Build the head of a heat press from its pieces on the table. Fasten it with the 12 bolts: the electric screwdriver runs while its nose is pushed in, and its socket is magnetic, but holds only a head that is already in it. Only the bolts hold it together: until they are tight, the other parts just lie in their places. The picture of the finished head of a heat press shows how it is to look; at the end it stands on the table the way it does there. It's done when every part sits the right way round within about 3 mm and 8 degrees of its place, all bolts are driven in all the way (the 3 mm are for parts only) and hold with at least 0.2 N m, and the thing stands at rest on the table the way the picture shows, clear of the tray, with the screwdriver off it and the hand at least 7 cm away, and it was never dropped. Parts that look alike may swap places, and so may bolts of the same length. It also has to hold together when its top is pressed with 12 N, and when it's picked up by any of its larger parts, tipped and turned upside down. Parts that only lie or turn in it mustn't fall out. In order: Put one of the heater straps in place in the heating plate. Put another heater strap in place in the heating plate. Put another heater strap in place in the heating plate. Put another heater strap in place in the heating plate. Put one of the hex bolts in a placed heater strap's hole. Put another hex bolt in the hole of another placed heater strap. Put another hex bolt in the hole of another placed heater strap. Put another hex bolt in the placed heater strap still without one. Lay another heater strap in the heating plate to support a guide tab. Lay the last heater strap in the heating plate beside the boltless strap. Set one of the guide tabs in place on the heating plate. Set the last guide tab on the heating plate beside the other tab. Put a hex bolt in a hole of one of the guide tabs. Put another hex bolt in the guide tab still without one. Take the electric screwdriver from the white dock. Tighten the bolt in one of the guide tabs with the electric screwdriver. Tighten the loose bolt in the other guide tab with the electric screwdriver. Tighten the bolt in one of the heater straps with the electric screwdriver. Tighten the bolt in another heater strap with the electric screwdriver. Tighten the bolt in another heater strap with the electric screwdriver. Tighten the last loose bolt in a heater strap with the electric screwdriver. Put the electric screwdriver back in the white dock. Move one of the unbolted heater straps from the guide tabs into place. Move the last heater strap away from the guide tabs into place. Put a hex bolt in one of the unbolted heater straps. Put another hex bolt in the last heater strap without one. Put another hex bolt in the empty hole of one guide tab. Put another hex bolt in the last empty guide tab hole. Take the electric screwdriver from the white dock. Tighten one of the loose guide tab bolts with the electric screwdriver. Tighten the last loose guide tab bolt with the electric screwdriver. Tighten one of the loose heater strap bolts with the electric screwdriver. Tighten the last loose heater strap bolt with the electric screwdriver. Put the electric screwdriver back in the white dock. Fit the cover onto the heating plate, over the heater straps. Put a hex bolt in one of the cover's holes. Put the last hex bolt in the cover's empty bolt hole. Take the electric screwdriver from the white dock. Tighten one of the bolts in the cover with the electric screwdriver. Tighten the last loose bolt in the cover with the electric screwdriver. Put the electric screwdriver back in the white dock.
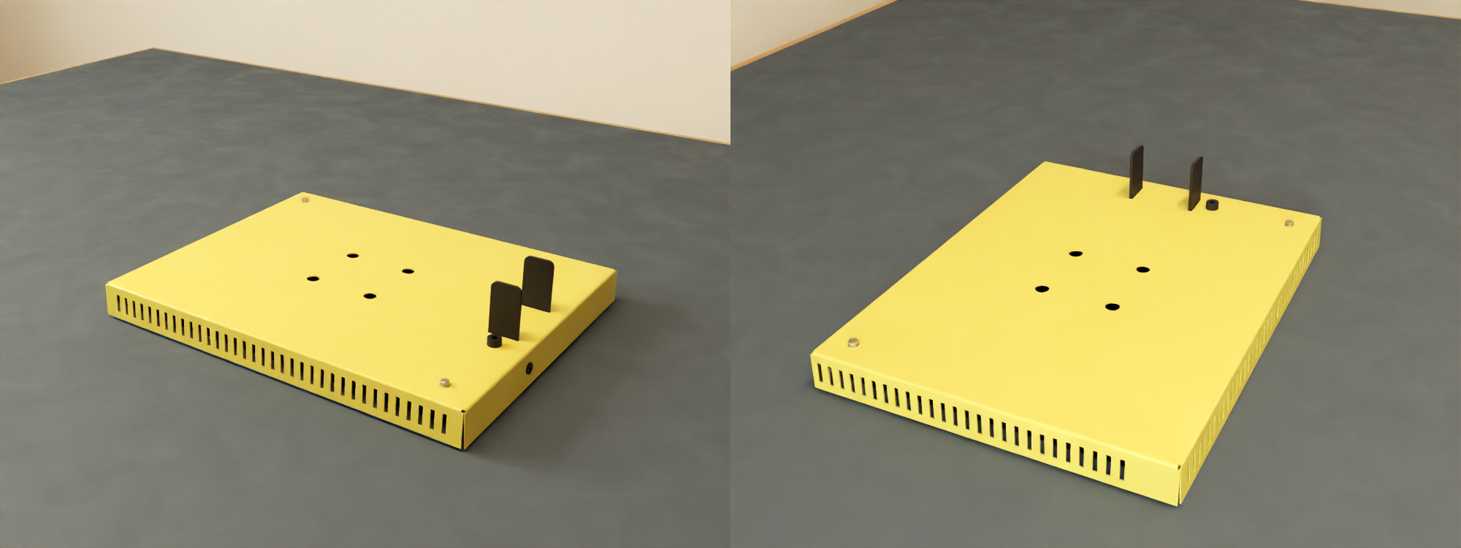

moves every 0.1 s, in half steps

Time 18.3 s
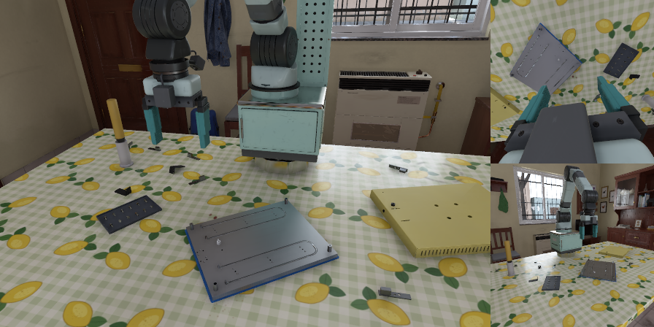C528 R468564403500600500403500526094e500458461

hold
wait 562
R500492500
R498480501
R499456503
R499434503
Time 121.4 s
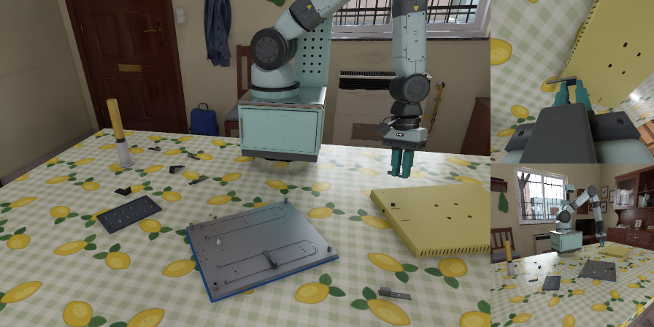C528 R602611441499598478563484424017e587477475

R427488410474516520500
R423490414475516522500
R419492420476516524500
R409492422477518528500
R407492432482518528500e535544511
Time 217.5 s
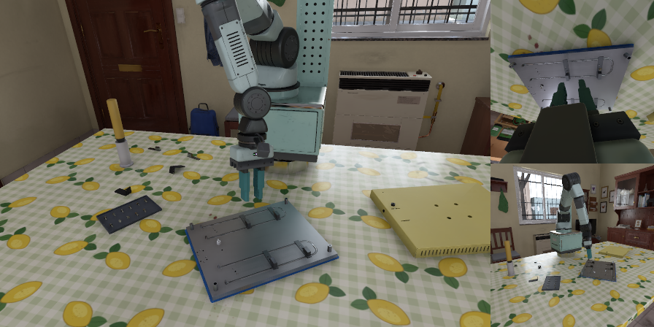C528 R500609419496597476589514543025e483476449

R400480461467488515500
R399486468476490515500
R398492477484490514500
R394496483492490512500
R392500489499490512500
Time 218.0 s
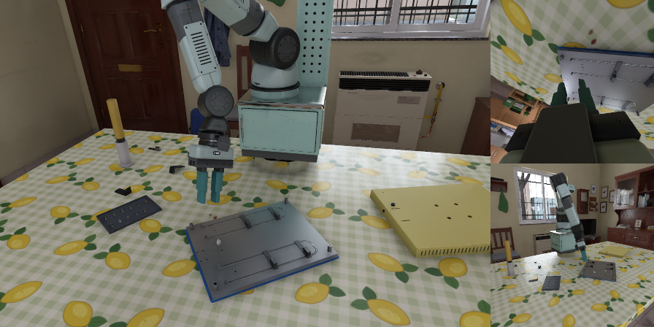C528 R474607412488591460582532547025e466478462

R388504495505490511500
R383506503508488508500
R386510513513488501500
R389518525519488494500
R393524530523488488500
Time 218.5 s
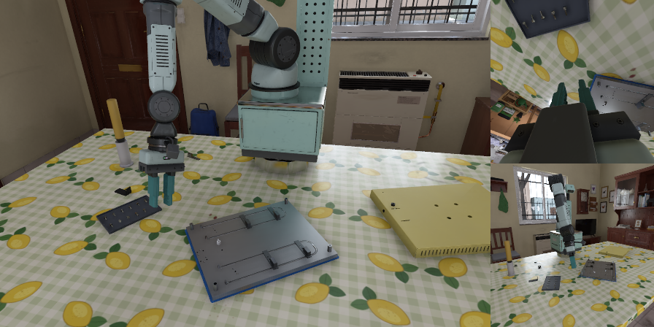C528 R445610415491595469576526559025e464479464

R394530536527486482500
R399534538526486480500
R411536541522488480500
R433536536515492485500
R455534527510494489500
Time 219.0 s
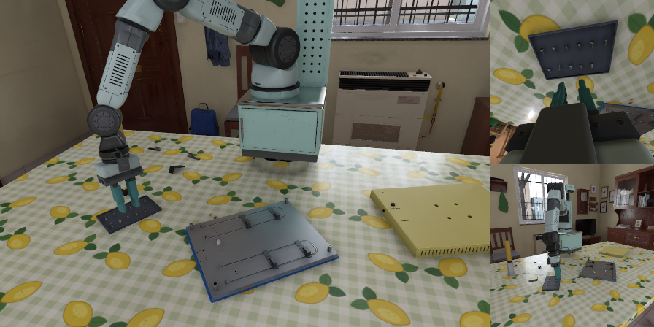C528 R423617424508599486572504569025e457493459

R476530515506496493500
R490524507
R498516501
R501510497
R500506500
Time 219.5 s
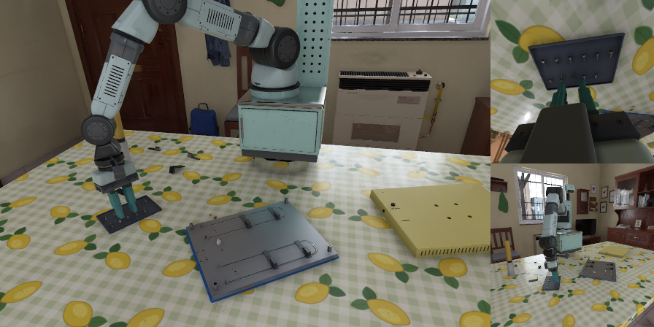C528 R420623426511599489571500571025e454499459

hold
hold
R502500499
hold
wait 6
R500500500500500500488
